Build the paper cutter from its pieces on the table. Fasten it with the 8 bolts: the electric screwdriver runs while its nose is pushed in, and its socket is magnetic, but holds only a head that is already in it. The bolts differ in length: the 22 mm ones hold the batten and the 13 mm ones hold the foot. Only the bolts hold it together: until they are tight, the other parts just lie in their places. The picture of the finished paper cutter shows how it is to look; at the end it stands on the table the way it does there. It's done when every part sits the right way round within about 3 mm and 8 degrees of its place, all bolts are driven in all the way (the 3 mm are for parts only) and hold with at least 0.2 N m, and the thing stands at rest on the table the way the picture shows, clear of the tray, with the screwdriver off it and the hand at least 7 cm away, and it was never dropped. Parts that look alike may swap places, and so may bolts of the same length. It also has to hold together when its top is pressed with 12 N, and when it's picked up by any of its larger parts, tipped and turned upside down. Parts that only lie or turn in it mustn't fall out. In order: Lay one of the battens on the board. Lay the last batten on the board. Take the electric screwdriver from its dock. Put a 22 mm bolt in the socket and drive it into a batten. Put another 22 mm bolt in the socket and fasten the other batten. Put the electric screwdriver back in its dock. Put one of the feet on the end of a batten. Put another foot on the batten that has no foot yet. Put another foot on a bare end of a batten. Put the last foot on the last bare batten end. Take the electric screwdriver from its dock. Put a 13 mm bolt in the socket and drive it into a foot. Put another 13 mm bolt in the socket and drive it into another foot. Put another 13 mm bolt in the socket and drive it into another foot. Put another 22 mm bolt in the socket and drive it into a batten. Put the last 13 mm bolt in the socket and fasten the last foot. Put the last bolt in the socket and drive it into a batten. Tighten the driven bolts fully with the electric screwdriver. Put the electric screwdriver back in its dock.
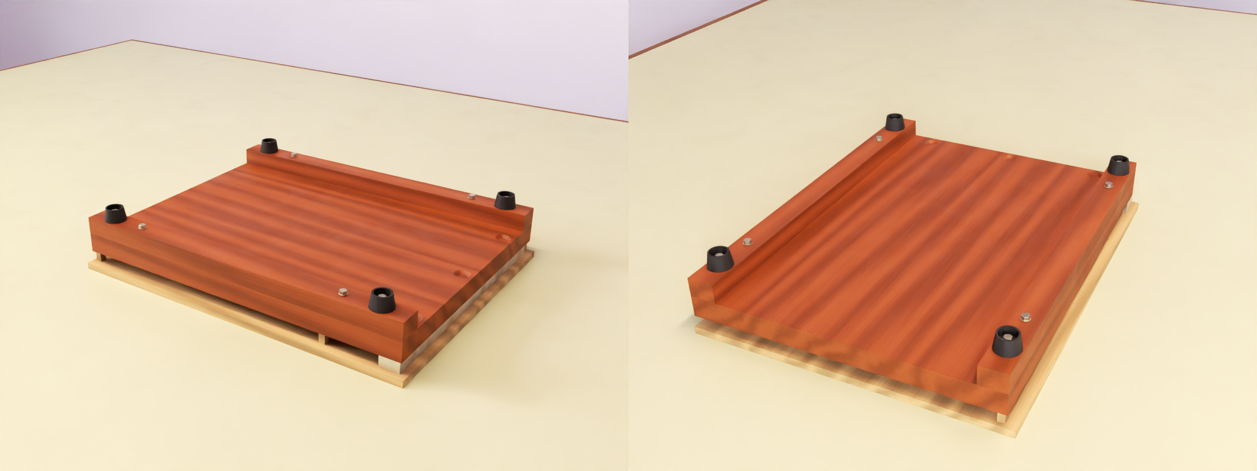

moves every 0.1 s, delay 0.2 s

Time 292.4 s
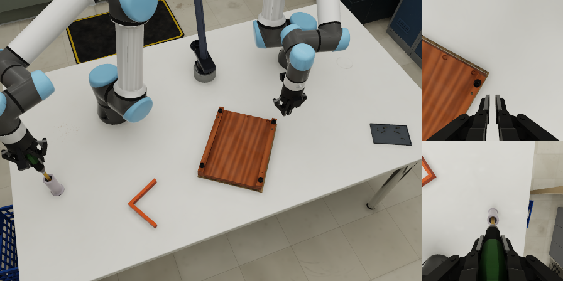C557 R353752394500600500407500464028 L566778463499600500595501530010

R543483513502501496500 L540500502501467499500
R544491514502502496500 L538501502501466499500
R544496513502502496500 L536500502500466499500
R546499513502502495500 L536501502500466499500
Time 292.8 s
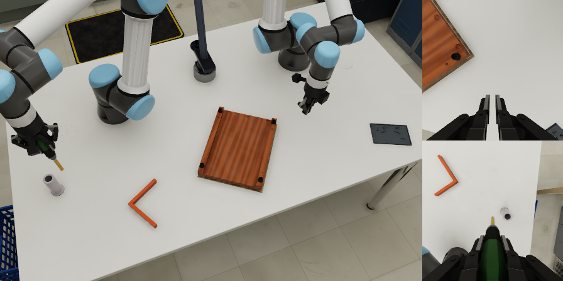C557 R368740399503600502406503466028 L585776464499600500571501570010

R548500513502503495500 L536502502500466500500
R548501511502503495500 L535503502500466500500
R548501510502503495500 L536503502500465499500
R546501511502503494500 L536502500501466499500
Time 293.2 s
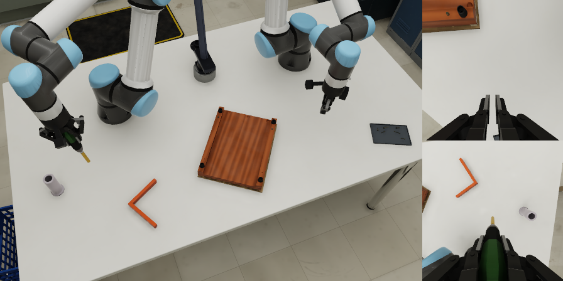C557 R388739405509600504405510470028 L601777465499600500526501596010

R544501511502503494500 L537501499501466499500
R544503513503503494500 L538502499500466499500
R546503514503503494500 L538503500500466499500
R546503514503503494500 L538504501500467500500
